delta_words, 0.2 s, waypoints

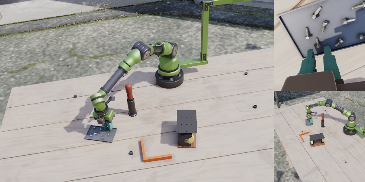R -275 1180 1153, 5 99 14, -93 0 36, 18. Camera 1210, -7 64 77, 99 11 0

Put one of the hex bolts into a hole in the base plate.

R down 4
